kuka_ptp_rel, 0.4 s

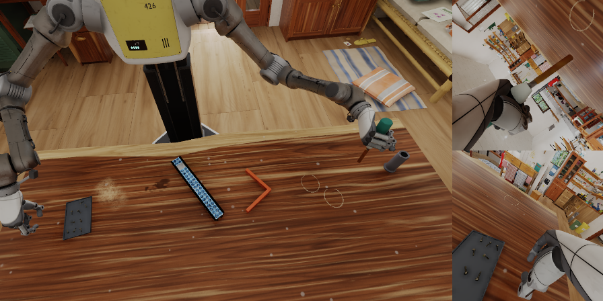R joints 16 56 -28 98 39 -55 39, 622 -450 54, -4 6 -100, 100 -8 -5, 12, tips 16 31 122, 18 71 122, 7 47 72, -11 45 64. L joints 1 39 32 94 68 -27 -120, 597 763 262, 69 72 0, -72 69 0, 0, tips 22 -63 116, 21 -39 75, 6 -39 74, -10 -35 69. Torso joints 765. Base. Camera 954 203 869, -56 4 -83, 11 99 -2

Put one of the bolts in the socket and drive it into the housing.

R: PTP_REL {A1 0.55, A2 -6.40, A3 -1.87, A4 2.10, A5 -8.12, A6 -5.81, A7 8.38}
R: GRIP(6.8)
R: SET_thumb({thumb_x 0.5, thumb_y 2.9, thumb_z 0.0})
R: SET_index({index_x 0.4, index_y -3.9, index_z 0.0})
L: PTP_REL {A1 -0.01, A2 -0.02, A3 0.01, A4 0.06, A5 -0.07, A6 -0.01, A7 0.06}
